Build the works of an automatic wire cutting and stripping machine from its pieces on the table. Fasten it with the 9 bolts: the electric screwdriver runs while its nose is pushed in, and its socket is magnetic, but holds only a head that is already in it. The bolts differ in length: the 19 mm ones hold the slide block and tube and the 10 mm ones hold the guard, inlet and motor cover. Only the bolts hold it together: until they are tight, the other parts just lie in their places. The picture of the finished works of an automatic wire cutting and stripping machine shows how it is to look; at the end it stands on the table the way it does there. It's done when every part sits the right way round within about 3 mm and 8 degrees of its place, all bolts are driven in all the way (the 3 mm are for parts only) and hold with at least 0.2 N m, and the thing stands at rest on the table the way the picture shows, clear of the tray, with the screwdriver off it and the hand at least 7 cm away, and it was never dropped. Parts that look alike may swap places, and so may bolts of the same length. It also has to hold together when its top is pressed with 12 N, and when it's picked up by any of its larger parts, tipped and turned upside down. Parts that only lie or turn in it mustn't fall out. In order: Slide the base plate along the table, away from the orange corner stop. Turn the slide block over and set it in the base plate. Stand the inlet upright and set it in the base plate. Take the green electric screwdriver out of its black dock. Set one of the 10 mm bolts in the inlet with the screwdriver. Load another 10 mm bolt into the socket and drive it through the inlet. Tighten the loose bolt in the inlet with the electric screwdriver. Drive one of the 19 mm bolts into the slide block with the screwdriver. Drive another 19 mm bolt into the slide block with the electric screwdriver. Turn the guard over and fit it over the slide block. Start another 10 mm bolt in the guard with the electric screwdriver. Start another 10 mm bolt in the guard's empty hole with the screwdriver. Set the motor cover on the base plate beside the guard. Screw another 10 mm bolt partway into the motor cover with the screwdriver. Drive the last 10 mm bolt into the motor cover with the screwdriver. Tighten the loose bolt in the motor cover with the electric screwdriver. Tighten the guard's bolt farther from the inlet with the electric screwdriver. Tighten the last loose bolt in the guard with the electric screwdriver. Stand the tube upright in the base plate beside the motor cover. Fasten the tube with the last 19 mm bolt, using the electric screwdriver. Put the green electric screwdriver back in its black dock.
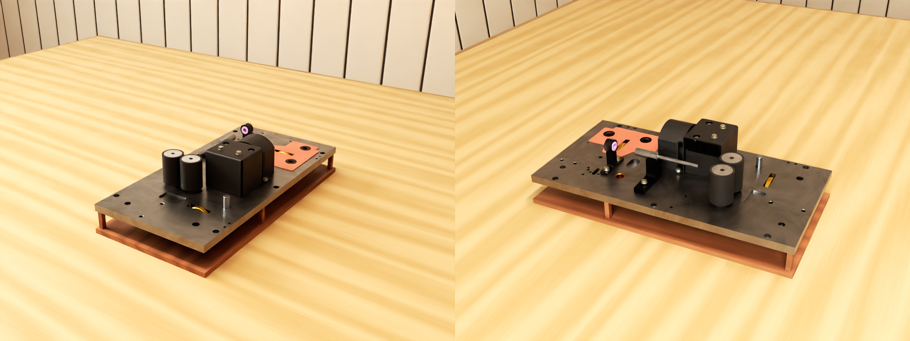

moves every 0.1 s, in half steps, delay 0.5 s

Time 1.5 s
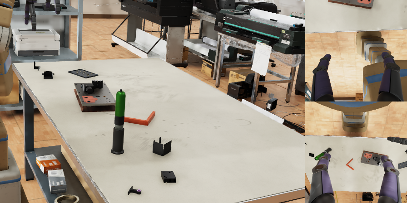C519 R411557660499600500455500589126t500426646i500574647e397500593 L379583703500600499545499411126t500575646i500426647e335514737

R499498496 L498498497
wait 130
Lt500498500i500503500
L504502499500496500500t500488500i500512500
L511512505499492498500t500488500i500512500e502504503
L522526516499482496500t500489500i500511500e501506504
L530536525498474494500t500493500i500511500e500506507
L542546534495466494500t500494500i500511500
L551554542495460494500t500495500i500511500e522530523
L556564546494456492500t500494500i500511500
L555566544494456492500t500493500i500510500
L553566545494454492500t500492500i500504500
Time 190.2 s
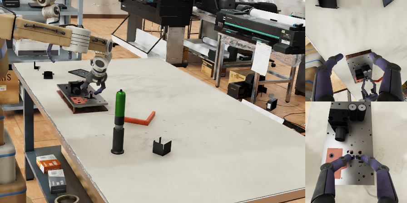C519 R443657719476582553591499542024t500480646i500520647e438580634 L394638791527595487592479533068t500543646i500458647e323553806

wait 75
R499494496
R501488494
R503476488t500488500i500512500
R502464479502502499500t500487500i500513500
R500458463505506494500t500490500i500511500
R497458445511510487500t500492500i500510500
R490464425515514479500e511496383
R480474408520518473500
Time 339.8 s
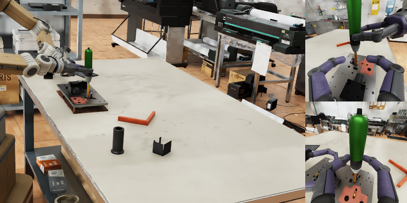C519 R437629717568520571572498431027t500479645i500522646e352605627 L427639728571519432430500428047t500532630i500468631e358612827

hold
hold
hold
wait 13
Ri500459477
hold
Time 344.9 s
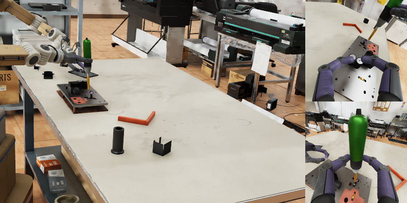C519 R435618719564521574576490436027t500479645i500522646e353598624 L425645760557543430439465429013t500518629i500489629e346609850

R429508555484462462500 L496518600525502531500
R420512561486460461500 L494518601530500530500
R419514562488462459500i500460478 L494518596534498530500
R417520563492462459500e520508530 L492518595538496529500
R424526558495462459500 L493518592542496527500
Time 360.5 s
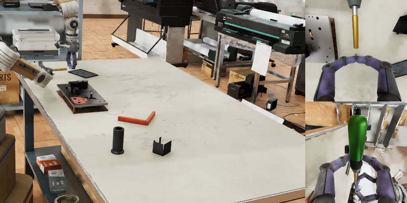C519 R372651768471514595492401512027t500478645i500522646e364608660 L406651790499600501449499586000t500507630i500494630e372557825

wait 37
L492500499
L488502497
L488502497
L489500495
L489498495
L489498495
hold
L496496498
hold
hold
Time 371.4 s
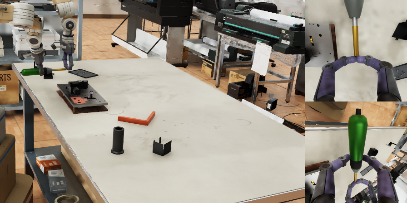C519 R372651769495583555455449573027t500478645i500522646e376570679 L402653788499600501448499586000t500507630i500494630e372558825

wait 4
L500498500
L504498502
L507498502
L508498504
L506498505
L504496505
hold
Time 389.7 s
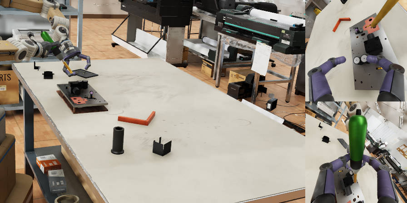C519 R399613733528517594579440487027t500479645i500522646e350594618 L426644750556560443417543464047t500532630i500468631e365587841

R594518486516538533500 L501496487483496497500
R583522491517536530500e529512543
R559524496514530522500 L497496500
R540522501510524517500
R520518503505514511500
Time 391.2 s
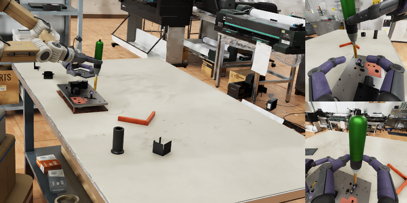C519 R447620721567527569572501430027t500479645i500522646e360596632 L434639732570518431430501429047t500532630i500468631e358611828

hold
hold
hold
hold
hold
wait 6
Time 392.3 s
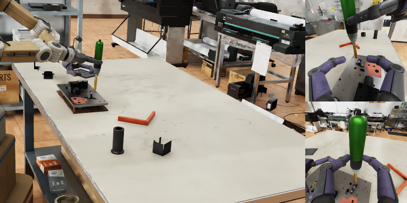C519 R447620721567527569572501430027t500479645i500522646e360596632 L434639732570518431430501429047t500532630i500468631e358611828

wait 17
R496498501
R496502501
R494508499
R494514499502500499500
R494516499
R494516502503500498500
R494512502
R494506502
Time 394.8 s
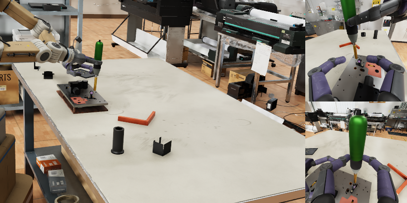C519 R446621721567527569572501430027t500479645i500522646e360597632 L434639732570518431430501429047t500532630i500468631e358611828

R496500501
hold
hold
hold
hold
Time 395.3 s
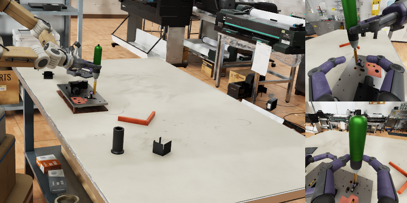C519 R446625721567525570572501430027t500479645i500522646e359600632 L434639732570518431430501429047t500532630i500468631e358611828

hold
hold
hold
hold
hold
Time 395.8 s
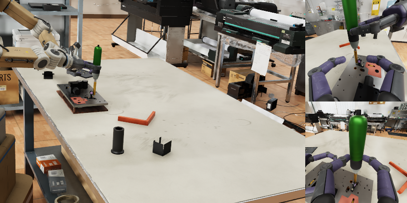C519 R446626721567525570572501430027t500479645i500522646e358601632 L434639732570518431430501429047t500532630i500468631e358611828

hold
hold
hold
hold
hold
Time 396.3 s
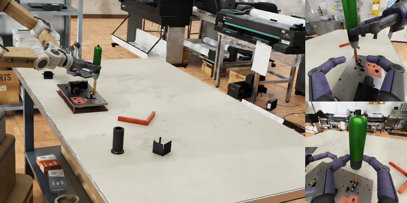C519 R446626721567525570572501430027t500479645i500522646e358601632 L434639732570518431430501429047t500532630i500468631e358611828

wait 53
Lt500504504i500496504
Lt500514512i500484513
Lt500529516i500468516
Lt500535511i500465511
Lt500527504i500478504
Lt500515500i500487500
hold
hold
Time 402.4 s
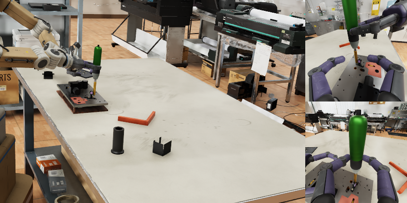C519 R446626721567525570572501430027t500479645i500522646e358601632 L434639732570518431430501429057t500537635i500463636e358611828

hold
hold
hold
hold
hold
hold
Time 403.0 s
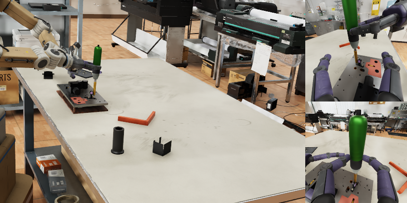C519 R446626721567525570572501430027t500479645i500522646e358601632 L434639732570518431430501429126t500575646i500426647e358611828

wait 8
Lt500495500i500505500
R497492502 L497496510505504504500t500488500i500512500
R497486502 L494496519512508506500
R498472501 L485490533524514512500t500491499i500510499
R498462501 L475488548533520518500t500493499i500510499
R498456501 L473484564544528523500t500494500i500511500
R498458501 L473484574549536526500t500494500i500512500e524404540
R499466498 L472482580551540529500t500494500i500512500
R499476498 L470482581551542532500t500493500i500512500
R497486500 L473484574546538529500t500493500i500512500
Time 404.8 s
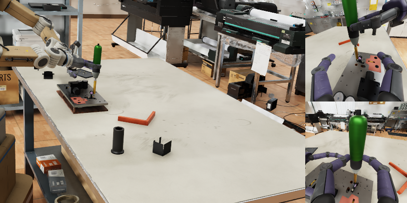C519 R446624721567525570572502430027t500479645i500522646e359600632 L433639735566527430426503433107t500562646i500438647e360606833

L473484562539534526500t500492500i500512500
L479488545530526520500t500492500i500512500
L486490528521518515500t500492500i500512500
L491494514510510507500t500492500i500512500
Lt500489500i500505500
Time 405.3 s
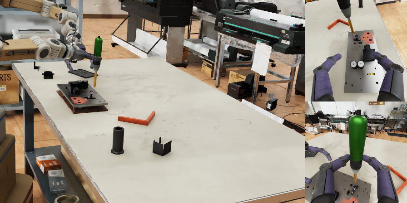C519 R446616721567525570572501430027t500479645i500522646e360596631 L425637753534567434408508460080t500552646i500455647e365582842

Lt500488500i500505500
Lt500488500i500504500
Lt500495500i500502500
L497498500t500497499i500508498
Lt500495498i500511497 B501498500
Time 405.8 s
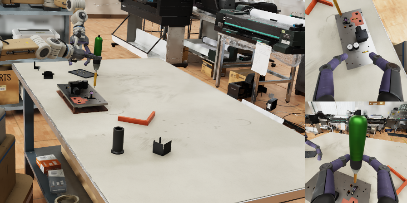C519 R446615721567525570572501430027t500479645i500522646e360596631 L421635764511583446402500480051t500540646i500473647e369570837

Lt500494498 B505490501
B511478501
Lt500499501i500492502 B518465502
Lt500500502 B524455503
B528447503
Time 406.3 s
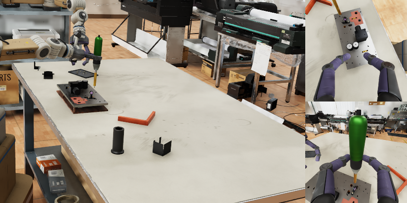C519 R446615721567525570572501430027t500479645i500522646e360596631 L420635764511583446402500481032t500527646i500478646e369569836

B529444503
B528445503
L494496502500500500500 B525450503
B521458502
B516470502
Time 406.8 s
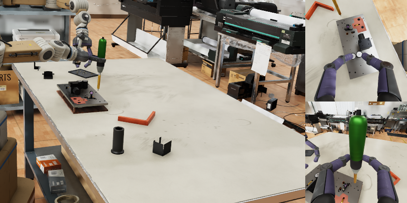C519 R453615709567525570572501431027t500479645i500522646e367596618 L427635752511583446402500480023t500522645i500482646e376569823

B509484501
hold
hold
hold
L498498497
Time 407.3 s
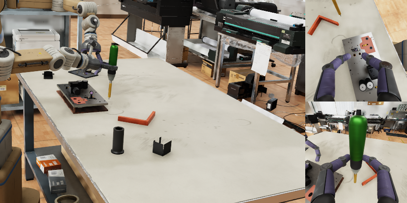C519 R467615684566525571573502431027t500479645i500522646e382596593 L441635727511584446402500479027t500522646i500478646e389569799

hold
hold
hold
hold
hold
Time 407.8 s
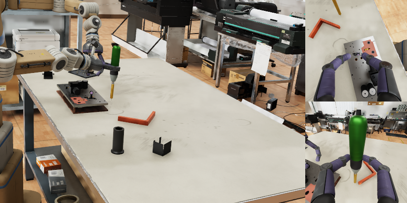C519 R469615682566525571573501432027t500479645i500522646e385596589 L443635724511583446402500479027t500522646i500478646e391569795

hold
hold
hold
hold
L496504501
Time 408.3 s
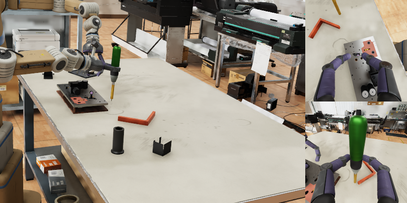C519 R469615681566525571573501432027t500479645i500522646e385596589 L443635724511584446402500479027t500522646i500478646e391569795

L493524500
L491540501
L488548504
L489538505
Rt500527488 L491520504
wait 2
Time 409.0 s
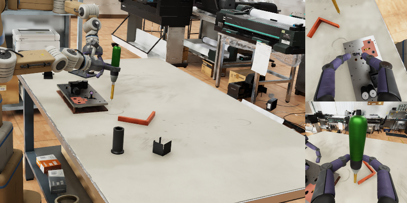C519 R469615681566525571573501432027t500479645i500522646e385596589 L442639724511584446402499479027t500522646i500478646e391571795

hold
hold
hold
hold
hold
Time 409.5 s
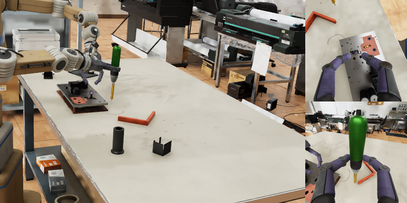C519 R469615681566525571573501432027t500478645i500522646e385596589 L441646724511584446402500479027t500522646i500478646e390576796

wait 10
L497502500
L498508497498498501500
L500520493498496501500
L502530489500496500500
L502536486499496498500
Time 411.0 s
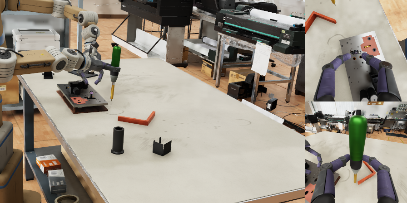C519 R469615681566525571573501432027t500478645i500522646e385596589 L441646724511584446402500479027t500522646i500478646e390576796

L499538486499496498500
L497532490
L497524492
L499514496
L499508496
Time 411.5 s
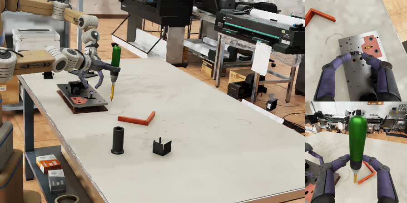C519 R469615681566525571573501432027t500478645i500522646e385596589 L442651723512583446403499477027t500522646i500478646e390578794

L498502497
hold
hold
hold
Lt500495500i500504500
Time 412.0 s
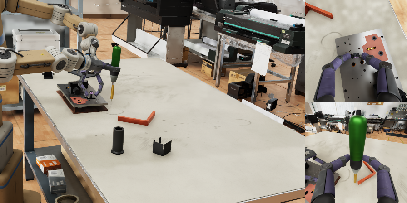C519 R469615681566525571573501432027t500478645i500522646e385596589 L442658720513583446403499475027t500522646i500478646e391584791

hold
Lt500495500i500504500
Lt500495500i500504500
Rt500527487 Lt500495500i500504500
Lt500495500i500504500
Lt500495500i500504500
